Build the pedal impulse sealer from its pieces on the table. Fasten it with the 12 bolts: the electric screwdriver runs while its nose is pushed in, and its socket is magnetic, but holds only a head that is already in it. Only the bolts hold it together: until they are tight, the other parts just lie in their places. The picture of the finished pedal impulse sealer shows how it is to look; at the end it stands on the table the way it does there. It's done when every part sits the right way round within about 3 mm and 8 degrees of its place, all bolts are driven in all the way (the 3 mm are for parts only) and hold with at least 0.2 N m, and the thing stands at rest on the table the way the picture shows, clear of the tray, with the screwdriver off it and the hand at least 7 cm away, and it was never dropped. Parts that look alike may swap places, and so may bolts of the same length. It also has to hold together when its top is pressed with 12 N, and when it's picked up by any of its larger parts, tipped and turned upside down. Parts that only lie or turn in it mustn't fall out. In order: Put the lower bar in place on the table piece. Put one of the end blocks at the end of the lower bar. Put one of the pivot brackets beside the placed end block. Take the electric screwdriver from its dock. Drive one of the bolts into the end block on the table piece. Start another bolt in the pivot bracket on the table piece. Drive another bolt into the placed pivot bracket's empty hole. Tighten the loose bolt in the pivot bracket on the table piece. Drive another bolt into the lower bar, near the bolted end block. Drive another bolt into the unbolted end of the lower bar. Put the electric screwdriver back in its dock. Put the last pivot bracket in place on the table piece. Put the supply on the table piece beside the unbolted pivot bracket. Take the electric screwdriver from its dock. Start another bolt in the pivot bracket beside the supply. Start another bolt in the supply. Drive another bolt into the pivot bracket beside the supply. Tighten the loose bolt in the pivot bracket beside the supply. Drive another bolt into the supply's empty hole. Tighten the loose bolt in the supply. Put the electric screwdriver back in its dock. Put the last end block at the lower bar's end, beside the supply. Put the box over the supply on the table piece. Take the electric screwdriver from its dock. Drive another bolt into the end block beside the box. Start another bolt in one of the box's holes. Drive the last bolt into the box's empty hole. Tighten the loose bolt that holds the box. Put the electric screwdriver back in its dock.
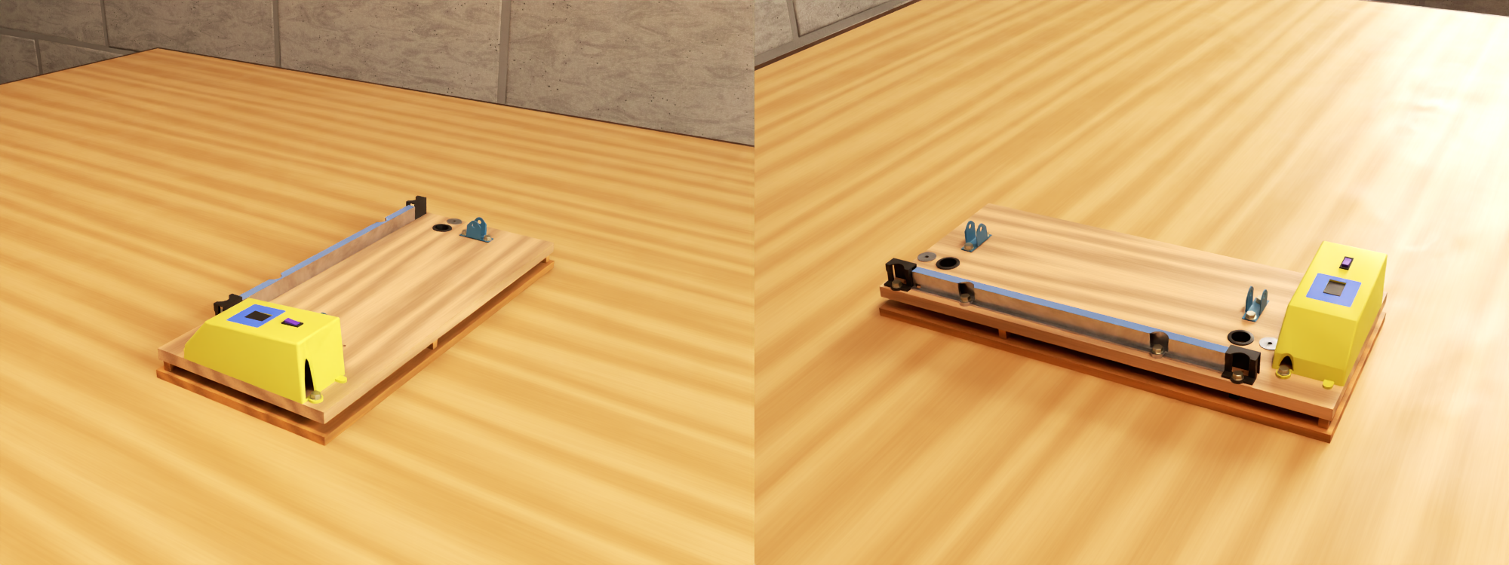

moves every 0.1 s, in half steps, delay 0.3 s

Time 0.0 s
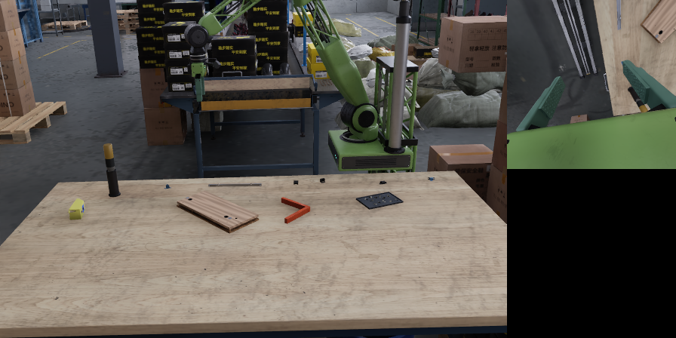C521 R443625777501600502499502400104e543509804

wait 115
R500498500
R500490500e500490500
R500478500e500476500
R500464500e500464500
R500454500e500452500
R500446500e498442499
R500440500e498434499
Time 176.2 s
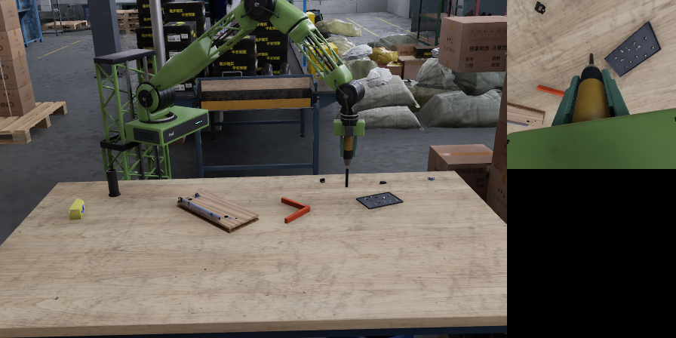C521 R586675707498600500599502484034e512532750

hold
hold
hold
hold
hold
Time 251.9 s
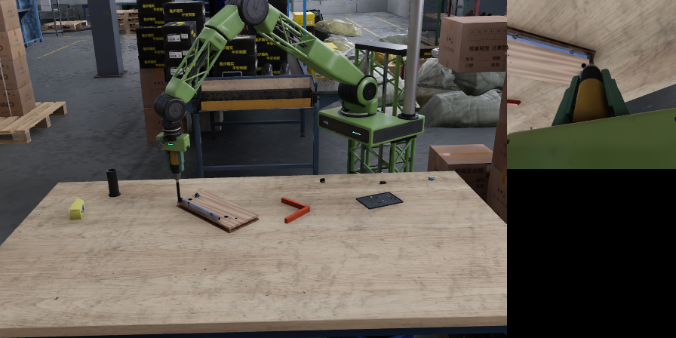C521 R425676695502600503405501531034e495533738

hold
hold
hold
hold
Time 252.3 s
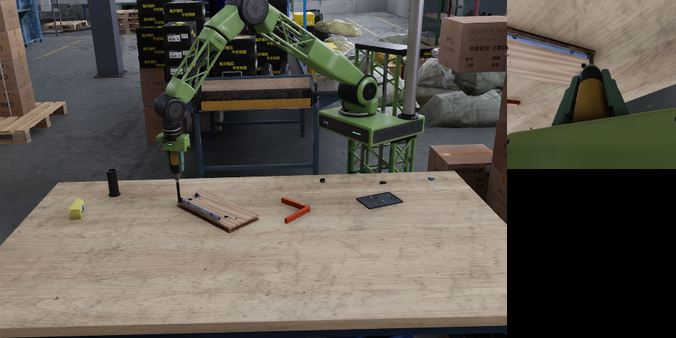C521 R425676695502600503405501531034e495534738

R500508500
hold
hold
hold
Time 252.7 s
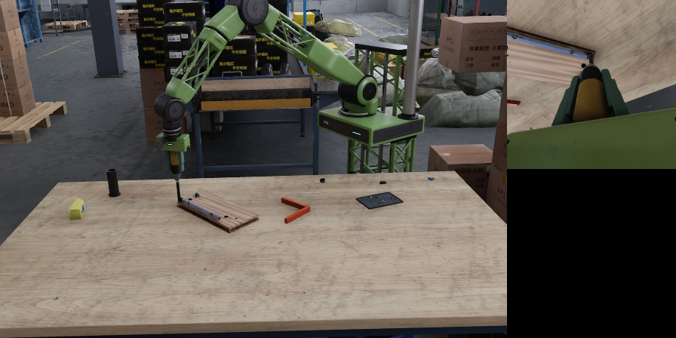C521 R425677695502600503405501531034e495534738

hold
hold
R500508500
hold
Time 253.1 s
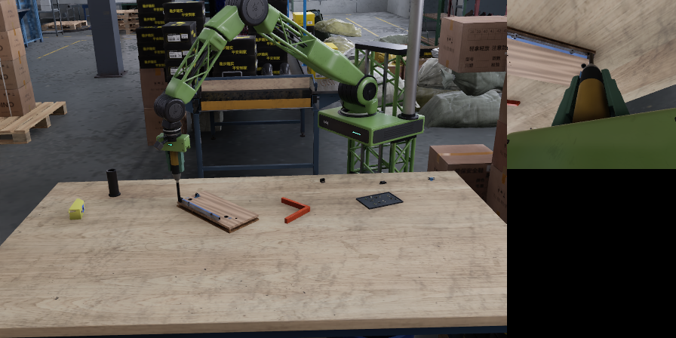C521 R425677695502600503405501531034e495534738

hold
hold
hold
hold
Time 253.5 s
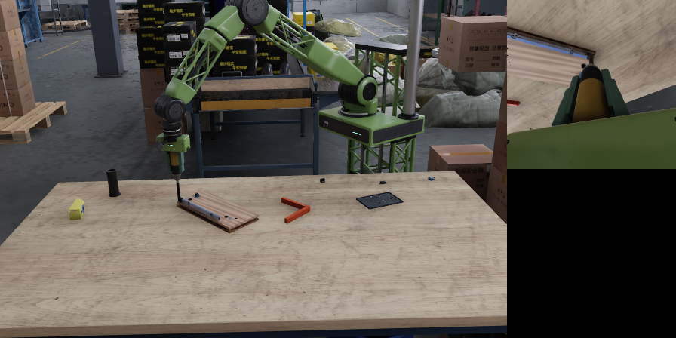C521 R425677695502600503405501531034e495534738

hold
hold
hold
R500508500
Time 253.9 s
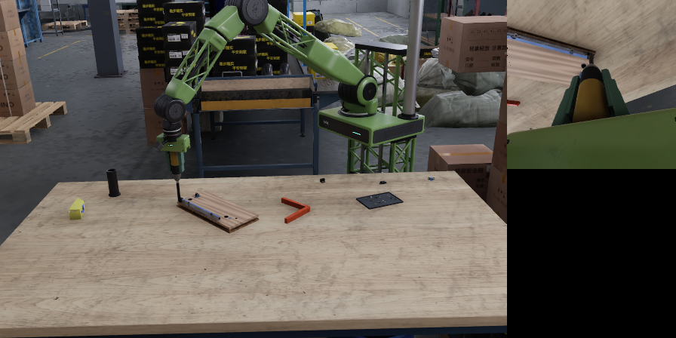C521 R425677695502600503405501531034e495534738

R500506500
hold
hold
R500504500
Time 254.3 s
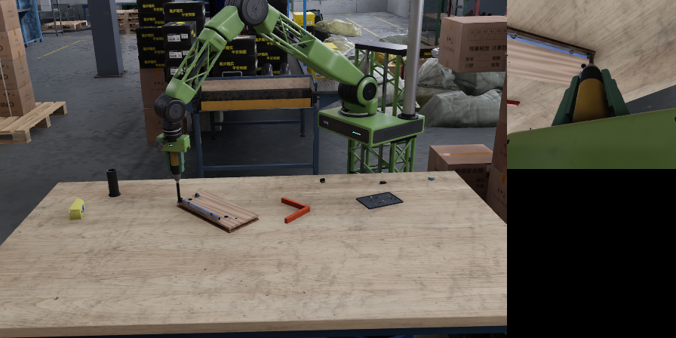C521 R425677695502600503405501531034e495534738

R500500500
R498498499
R498500499
R498500499
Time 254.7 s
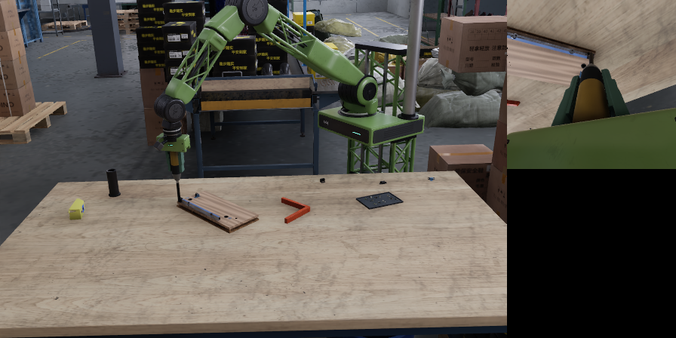C521 R425676695502600503405501531034e495534738

R500498500
hold
hold
hold
